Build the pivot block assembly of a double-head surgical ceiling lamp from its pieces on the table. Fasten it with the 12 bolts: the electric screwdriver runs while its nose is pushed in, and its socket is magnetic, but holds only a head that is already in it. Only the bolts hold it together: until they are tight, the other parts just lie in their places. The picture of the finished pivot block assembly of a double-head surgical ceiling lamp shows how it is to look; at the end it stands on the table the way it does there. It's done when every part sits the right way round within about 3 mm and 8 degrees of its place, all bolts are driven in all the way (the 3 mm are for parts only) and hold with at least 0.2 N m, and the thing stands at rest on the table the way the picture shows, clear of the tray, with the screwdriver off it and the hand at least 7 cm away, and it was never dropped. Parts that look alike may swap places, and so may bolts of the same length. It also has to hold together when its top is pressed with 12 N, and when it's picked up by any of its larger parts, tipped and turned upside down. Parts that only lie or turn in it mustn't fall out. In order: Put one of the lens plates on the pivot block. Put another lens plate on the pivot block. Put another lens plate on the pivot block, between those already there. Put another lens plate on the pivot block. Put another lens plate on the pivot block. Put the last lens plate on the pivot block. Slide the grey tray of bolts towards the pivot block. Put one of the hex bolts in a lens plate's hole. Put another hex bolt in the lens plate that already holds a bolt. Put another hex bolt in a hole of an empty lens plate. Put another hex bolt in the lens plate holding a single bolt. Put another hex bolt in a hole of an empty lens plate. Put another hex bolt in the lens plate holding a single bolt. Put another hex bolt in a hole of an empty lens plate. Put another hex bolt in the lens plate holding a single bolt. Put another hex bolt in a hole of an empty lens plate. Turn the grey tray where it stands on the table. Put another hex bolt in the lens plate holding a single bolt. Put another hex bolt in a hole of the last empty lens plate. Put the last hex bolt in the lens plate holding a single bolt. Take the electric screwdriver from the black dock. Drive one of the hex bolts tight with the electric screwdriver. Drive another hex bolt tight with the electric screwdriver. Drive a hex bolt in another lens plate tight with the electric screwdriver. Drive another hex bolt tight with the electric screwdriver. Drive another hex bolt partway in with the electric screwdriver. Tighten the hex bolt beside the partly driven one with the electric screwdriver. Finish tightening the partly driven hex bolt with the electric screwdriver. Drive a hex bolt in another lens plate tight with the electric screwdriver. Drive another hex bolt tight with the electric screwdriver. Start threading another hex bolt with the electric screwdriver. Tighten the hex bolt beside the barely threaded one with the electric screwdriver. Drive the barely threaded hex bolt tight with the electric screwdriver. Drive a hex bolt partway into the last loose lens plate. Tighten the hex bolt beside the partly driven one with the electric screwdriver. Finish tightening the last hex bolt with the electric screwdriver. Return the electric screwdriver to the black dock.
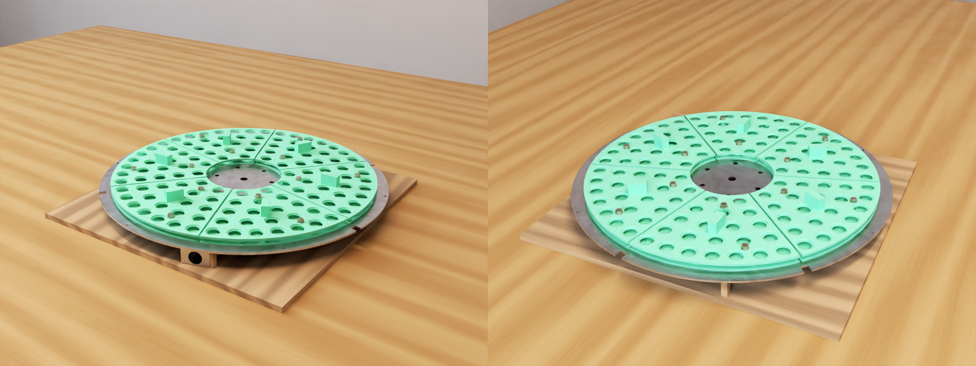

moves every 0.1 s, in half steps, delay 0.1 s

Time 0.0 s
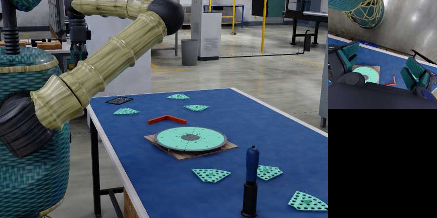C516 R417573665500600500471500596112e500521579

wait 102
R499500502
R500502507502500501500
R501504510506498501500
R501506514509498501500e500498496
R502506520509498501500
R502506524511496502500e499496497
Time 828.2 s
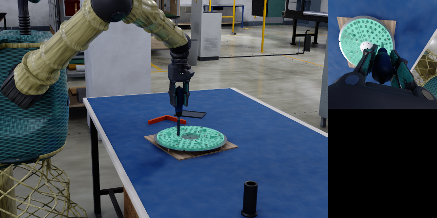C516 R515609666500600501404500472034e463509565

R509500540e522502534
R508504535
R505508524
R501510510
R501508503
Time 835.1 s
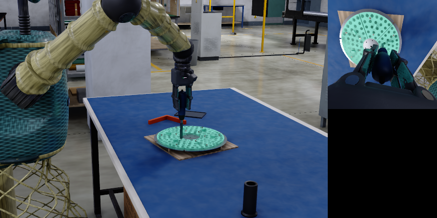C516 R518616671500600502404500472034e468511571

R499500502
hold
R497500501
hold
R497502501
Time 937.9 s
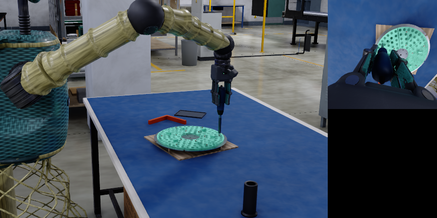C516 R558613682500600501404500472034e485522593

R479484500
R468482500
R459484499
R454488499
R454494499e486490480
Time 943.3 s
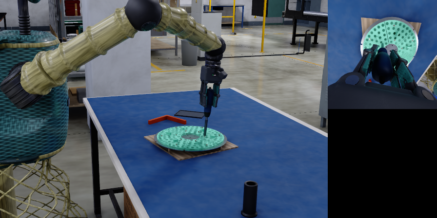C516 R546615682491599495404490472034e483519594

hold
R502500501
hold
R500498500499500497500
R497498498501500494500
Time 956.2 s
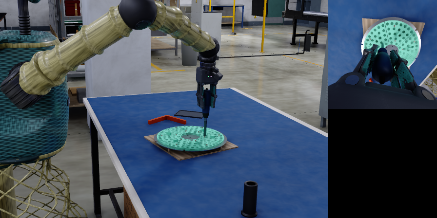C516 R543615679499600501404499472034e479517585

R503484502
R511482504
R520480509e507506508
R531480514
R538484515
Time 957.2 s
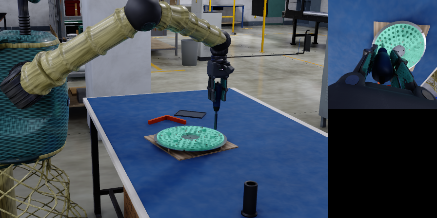C516 R556610684499600501404499472034e484520594

R505508503
R500508500
R499506502
R499504502
hold
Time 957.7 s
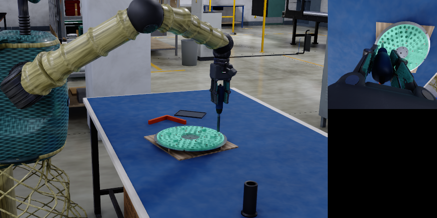C516 R558613685499600501404499472034e485521595

hold
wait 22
R498498499
R500502496498500499500
R500504493e501504494
R500504493499500497500
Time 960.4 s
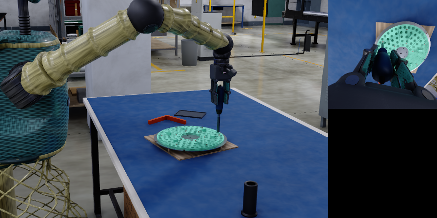C516 R558614684499600501404500472034e485522595

R500504493499500497500
R499502497
R500502500
R500504500
hold
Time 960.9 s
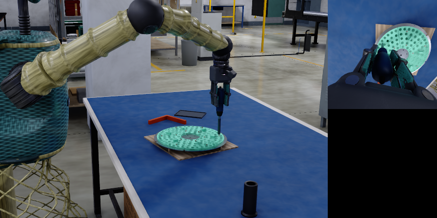C516 R558615683501600500404501472034e485522594

hold
R501502498
hold
R502502497
hold
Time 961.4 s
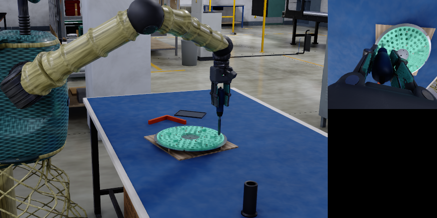C516 R558615683500600500404501472034e485522594

R501502498499500502500
R501498498501500503500
hold
hold
R499498502
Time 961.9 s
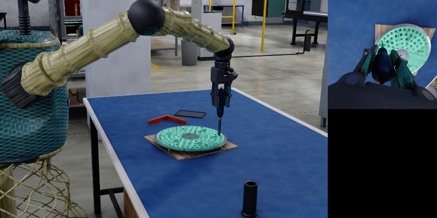C516 R559616682499600501404500472034e485523593

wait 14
R500500500
hold
hold
R501500503
hold
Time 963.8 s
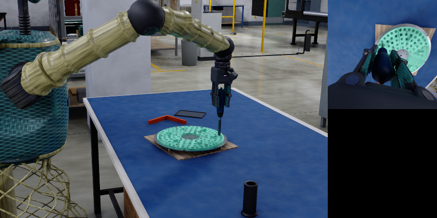C516 R559616682499600501404499472034e485523594

hold
R499502502
R499504502
R500506500
R500508500
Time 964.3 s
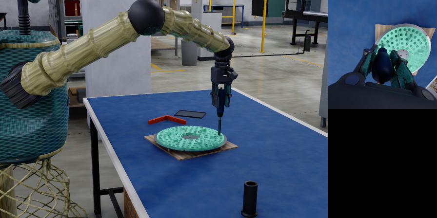C516 R559616683499600500404499472034e485523594

R500508500
hold
hold
hold
R500506500
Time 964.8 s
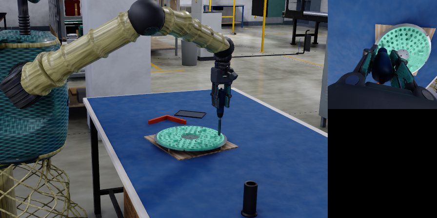C516 R559616683499600500404499472034e485523594

hold
R500508500
hold
hold
hold
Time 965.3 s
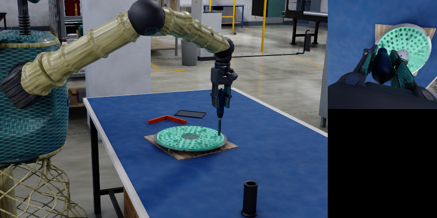C516 R559617682499600501404499472034e485523594

hold
hold
hold
hold
R500506500
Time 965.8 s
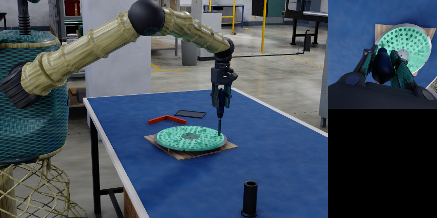C516 R559617682499600501404499472034e485523594

hold
hold
R500506500
hold
hold
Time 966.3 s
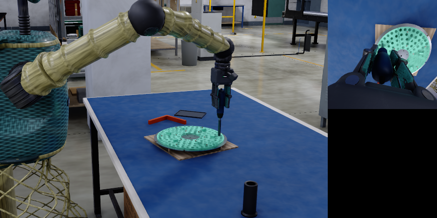C516 R559617682499600501404499472034e486523594

R500506500
hold
R500506500
hold
R500506500
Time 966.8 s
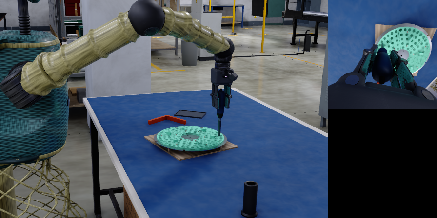C516 R559617682499600501404499472034e486523594

hold
R500506500
hold
R500506500
hold
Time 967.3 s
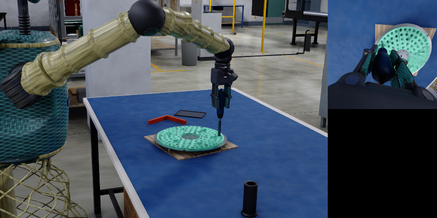C516 R559617682499600501404499472034e486523594

R500506500
hold
R500506500
hold
R500506500
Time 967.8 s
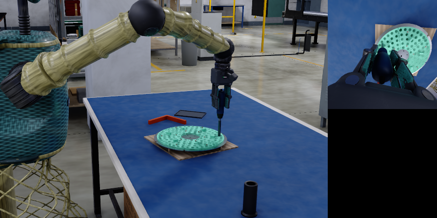C516 R559617682499600501404499472034e486523594

hold
R500506500
hold
R500506500
hold
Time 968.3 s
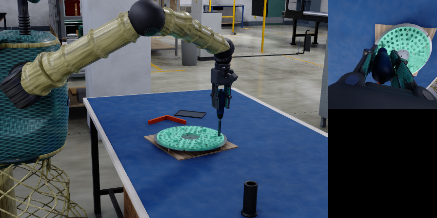C516 R559617682499600501404499472034e486524594

R500508500
hold
hold
hold
R500508500
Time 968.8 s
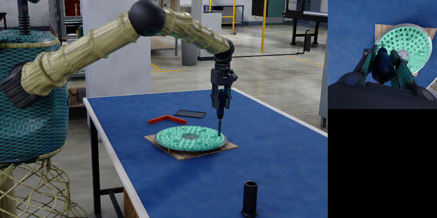C516 R559618682499600501404499472034e486524594

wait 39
R500504500
R500500500
R500498500
R500498500
R498496499
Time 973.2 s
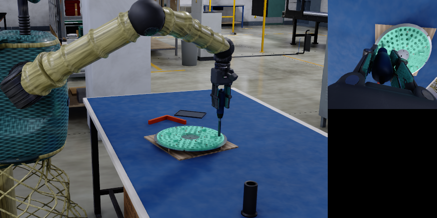C516 R559617682499600501404499472034e485523594

R497496501
hold
R500494500
R500492500
R500492500
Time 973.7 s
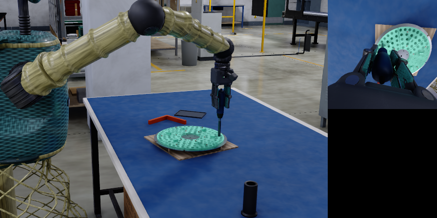C516 R559617682499600501404499472034e485523594

R499490502
R499490502
hold
hold
hold
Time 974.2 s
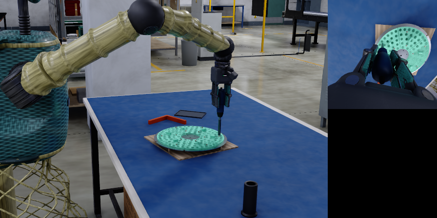C516 R559616682499600501404499472034e485523594

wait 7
R500496500
R500494500
R497492501
R497488501
R498486503e500500496
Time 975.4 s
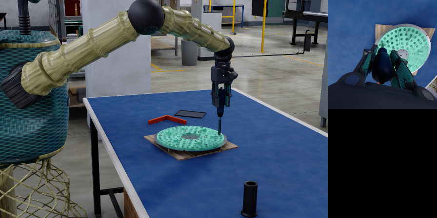C516 R558615682499600501404499472034e485522594

R495484509
R489484519
R482480531
R475480543
R469484554
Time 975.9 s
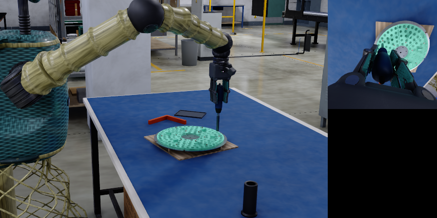C516 R556611687499600501404499472034e484520597

R466488563e501490535
R460490569
R462494566
R466496559
R473502547
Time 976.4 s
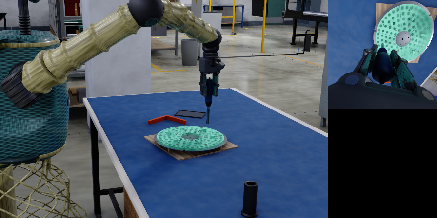C516 R546609704499600500404499472034e484516608

R480506535
R488508521
R494510510e505510503
R498510503
R500508500
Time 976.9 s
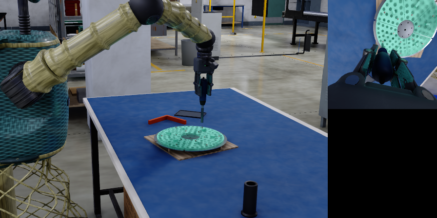C516 R543612711499600501404499472034e485517612

R497504501
R497502501
hold
hold
hold
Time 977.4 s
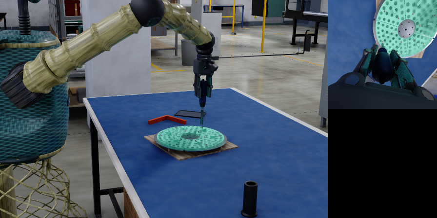C516 R542613711499600501404499472034e485518612

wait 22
R498498499501500498500
R496500495503500495500
R493502489506500494500
R493502484507500492500
R491504483505500491500
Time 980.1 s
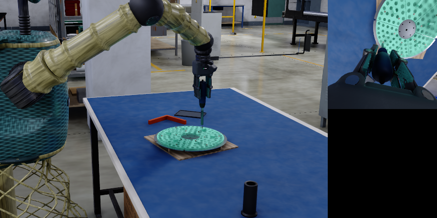C516 R542614709503600504404503472034e484516608

R491504488505500491500
R492502491504500493500
R497502494
R499502497
hold
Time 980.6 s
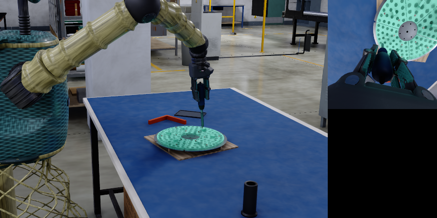C516 R540615707508599507404510472034e482514604

R497500501
hold
R497500498
hold
R498500499
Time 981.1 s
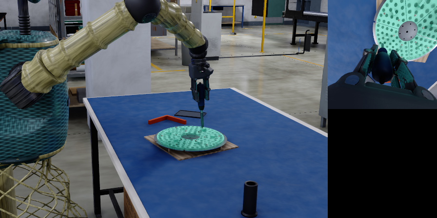C516 R540616706508599507404510472034e482514604

R498498499
hold
R499496502498500503500
R504498505497500505500
R509498505494500506500
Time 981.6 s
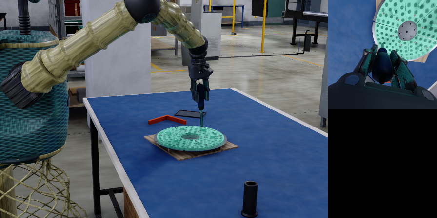C516 R540616707507600507404509472034e483515604

R510498506494500506500
R511498509496500507500
R511498509496500507500
R509498508494500506500
R506498506495500504500
